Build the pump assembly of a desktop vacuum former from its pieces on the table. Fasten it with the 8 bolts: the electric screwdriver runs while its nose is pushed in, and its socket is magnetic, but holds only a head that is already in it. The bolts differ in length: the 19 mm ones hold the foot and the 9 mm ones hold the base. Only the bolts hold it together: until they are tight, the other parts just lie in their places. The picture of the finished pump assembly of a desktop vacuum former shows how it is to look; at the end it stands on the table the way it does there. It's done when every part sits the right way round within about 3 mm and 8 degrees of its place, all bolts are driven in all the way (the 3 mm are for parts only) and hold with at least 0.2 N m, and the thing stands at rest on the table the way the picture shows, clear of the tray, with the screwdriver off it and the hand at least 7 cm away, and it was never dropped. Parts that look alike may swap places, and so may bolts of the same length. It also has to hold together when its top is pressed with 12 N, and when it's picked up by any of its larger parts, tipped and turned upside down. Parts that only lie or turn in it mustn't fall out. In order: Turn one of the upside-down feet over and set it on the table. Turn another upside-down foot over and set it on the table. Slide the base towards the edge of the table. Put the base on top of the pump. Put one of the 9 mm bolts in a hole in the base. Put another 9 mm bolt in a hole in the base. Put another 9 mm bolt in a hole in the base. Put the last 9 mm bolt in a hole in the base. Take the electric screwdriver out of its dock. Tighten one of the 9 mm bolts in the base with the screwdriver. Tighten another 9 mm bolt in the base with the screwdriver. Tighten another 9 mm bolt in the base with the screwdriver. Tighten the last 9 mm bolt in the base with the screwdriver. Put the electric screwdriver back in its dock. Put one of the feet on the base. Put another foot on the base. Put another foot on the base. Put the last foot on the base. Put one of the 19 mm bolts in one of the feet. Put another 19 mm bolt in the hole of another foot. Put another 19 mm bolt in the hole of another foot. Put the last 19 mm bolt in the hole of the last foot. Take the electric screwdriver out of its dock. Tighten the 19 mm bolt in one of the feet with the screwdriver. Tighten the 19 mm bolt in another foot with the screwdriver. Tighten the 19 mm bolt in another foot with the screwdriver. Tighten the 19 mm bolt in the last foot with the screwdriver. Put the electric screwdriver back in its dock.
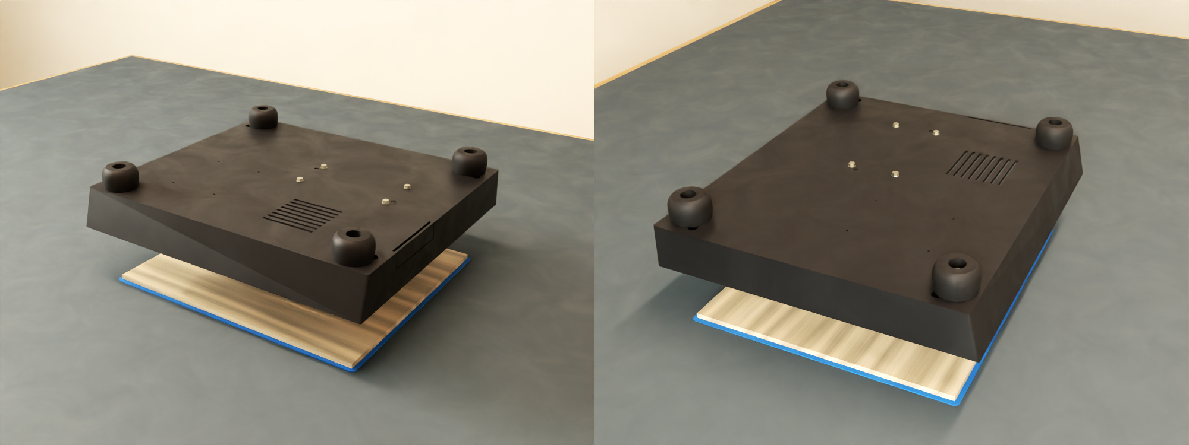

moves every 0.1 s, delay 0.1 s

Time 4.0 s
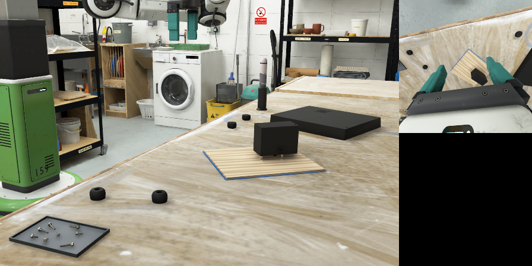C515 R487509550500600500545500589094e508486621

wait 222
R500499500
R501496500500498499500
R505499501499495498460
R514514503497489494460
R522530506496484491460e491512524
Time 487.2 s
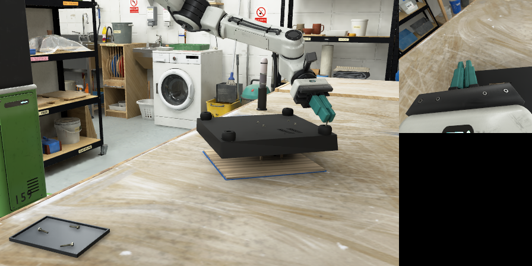C515 R580555501526552418405500470006e492488575

R500501500
hold
R500500500
R499500500
R499500499
hold
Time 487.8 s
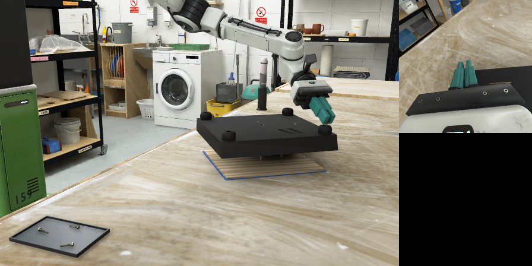C515 R580556501526552418405500469006e492488575

R501500499
hold
R501500500
R501500501
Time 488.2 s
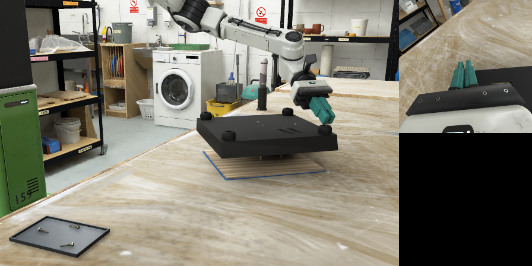C515 R580556501526552418405500469006e492488575

R499500501
R498500501
R498500500
R499500499
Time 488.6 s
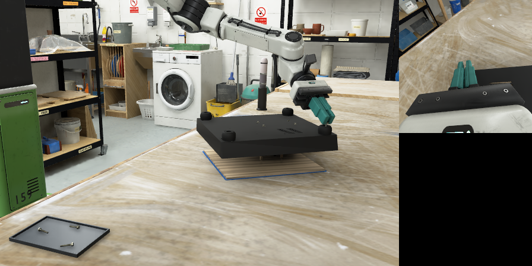C515 R580556501526552418405500469006e492489575

R500500498
R501500498
R502500500
R502500502
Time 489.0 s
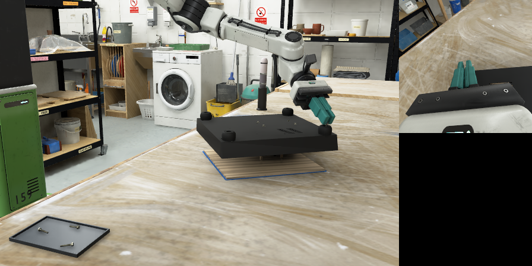C515 R580556501526552419405500469006e492489575

R500500503
R498500502
R497500501
R497500499
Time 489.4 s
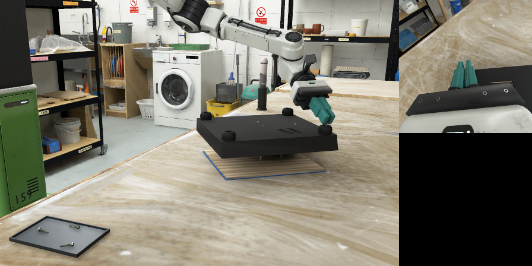C515 R580556501526551418405500469006e492489575

R498501498499500500500
R500501498
R501500499497500499500
R502499500495500498500
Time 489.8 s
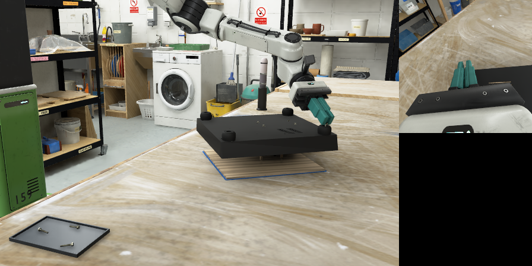C515 R580556501527550417405500469006e491490575

R501500502492500497500
R500500504490500497500
R499500504489500497500
R498499503489500496500
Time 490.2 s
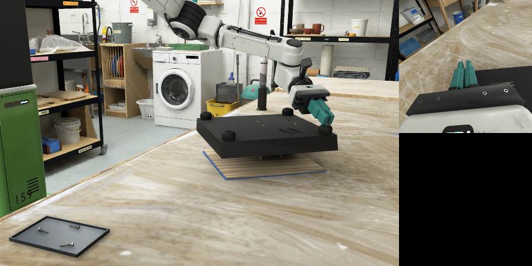C515 R580556502528539412405500469006e489495572

R498499502489500496500
R499499502490500497500
R500499501493500498500
hold
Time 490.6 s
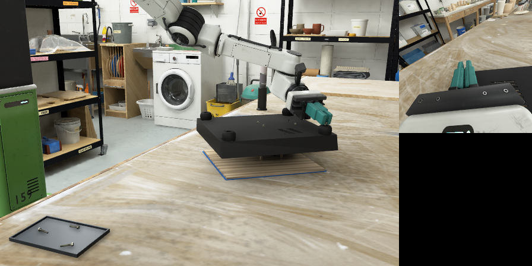C515 R579556503530523407405500469006e488500565

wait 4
R500500500
hold
R500500499
R500500499500500500514
R500500500500500500504
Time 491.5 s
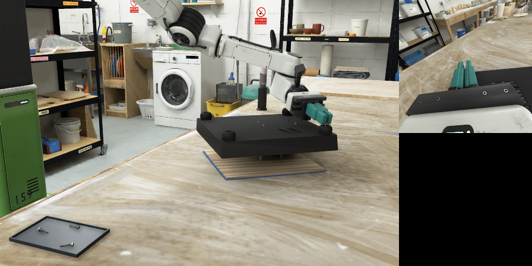C515 R580556503530523407405500469006e488500565

hold
hold
hold
hold
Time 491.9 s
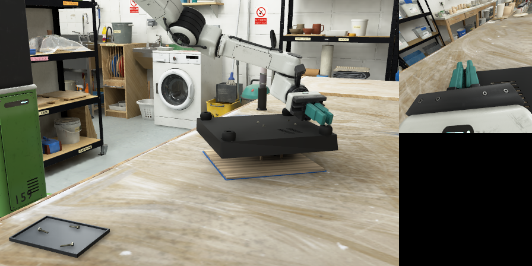C515 R580556503530523407405500469010e488500565

hold
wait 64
R500498500
R499492501
R496487500501501500500
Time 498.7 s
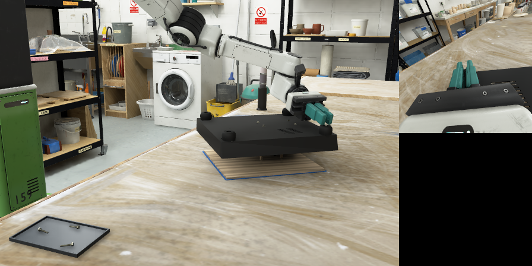C515 R580556503530523407405500469010e488500565

R486488493506503502500
R474492483511506503500
R462498474514512503500
R455504468515517503500
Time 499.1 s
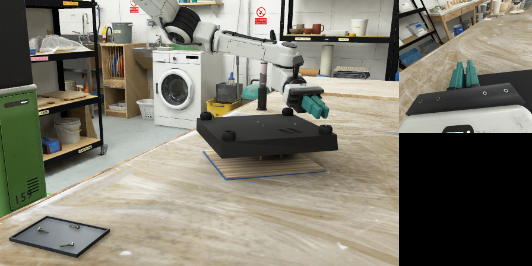C515 R572551498523533409403500476010e483497576

R452506466516519502500
R451506466515520501500
R452507467514520500500
R453507467514520499500
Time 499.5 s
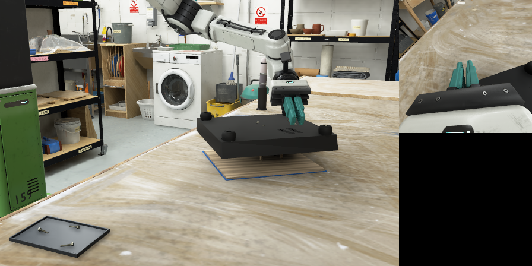C515 R552554484498553415400500503010e490488579

R452507468514520498500
R451507470513520497500
R451508470512520496500
R451507471512521496500
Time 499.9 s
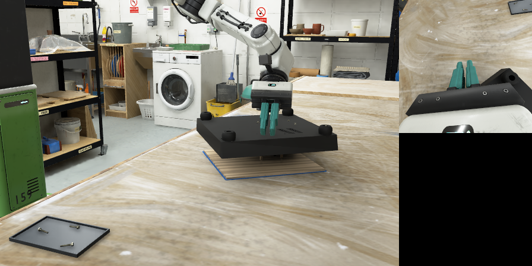C515 R532557471478569431405501531010e500479572

R450508471511521495500
R451508472511521494500
R451508472510520493500
R451508471509520492500e516495456
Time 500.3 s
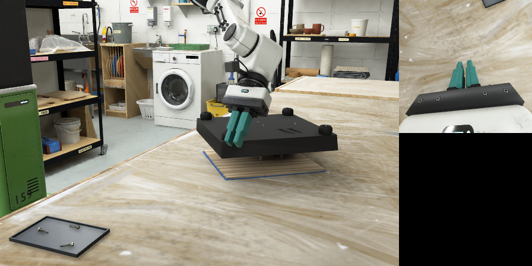C515 R514561460467580450417500556010e508474561

R451510471508521492500
R450511472508521492500
R449511474507521491500
R448509475506521491500
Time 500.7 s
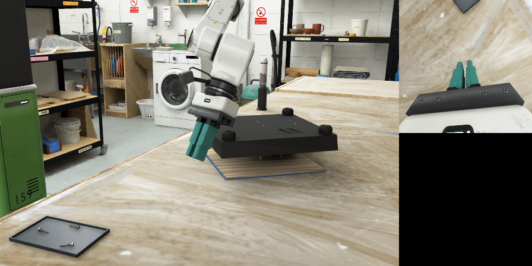C515 R493565448464589471437500578010e513472541

R450508475505522490500
R451508475504522490500
R450509476504522490500
R449509477503522489500
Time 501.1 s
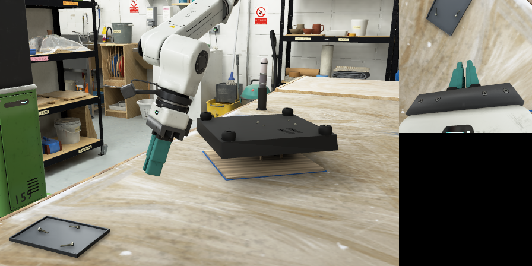C515 R469569436473596491469500595010e511473510

R450510477502522489500
R451511478501523489500
R452511478500524489500
R452511479498524489500
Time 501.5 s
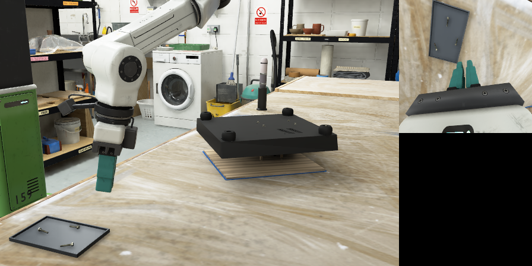C515 R448574426487599500502500600010e499475484

R455511481497524489500
R462511484497522490500
R476509489498516492500
R489507495498510495500
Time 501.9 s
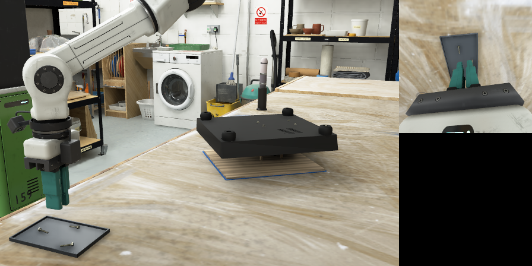C515 R431579419502600499534500594010e485477467

hold
hold
hold
hold
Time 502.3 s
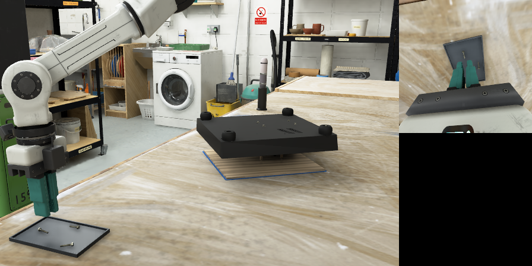C515 R430580418505600498540500592010e484477467

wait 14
R498501501
R494505503
R490510504
R485514506500501500500
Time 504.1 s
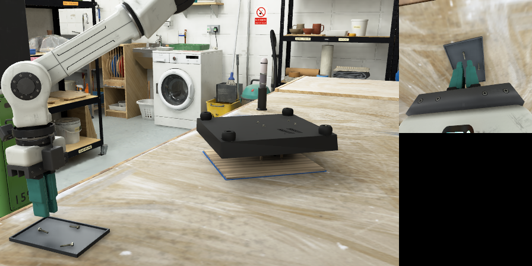C515 R429581418505600498540500592010e483478466

R484515507
R489512504
R494508502
R498506500
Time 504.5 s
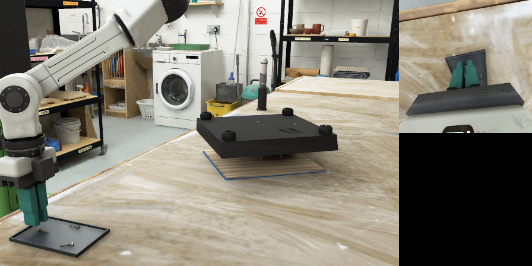C515 R423587421505600498540500591010e479483466

R500506500
R500506500
R500505501
hold
